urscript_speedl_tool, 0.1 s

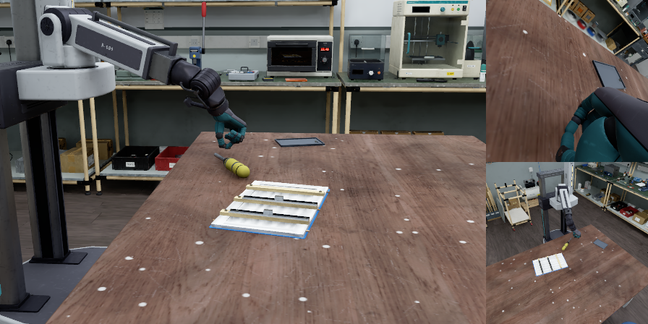R -46 389 1580, 1 99 -16, 63 12 76, 0, tips 18 43 103, 20 54 102, 7 32 71, -8 29 65, -17 31 57. Base. Camera 1165, 0 26 97, 100 0 0

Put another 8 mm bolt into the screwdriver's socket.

speedl(in_tool([0.000, 0.000, 0.000, 0.00, 0.00, 0.00]), a=5)
rq_move(255)
set_thumb([0.000, 0.000, 0.000])
set_index([0.000, 0.000, 0.000])
set_middle([0.000, 0.000, 0.000])
set_ring([0.000, 0.000, 0.000])
set_little([0.002, 0.000, 0.011])
set_base([0.000, 0.000, 0.00])
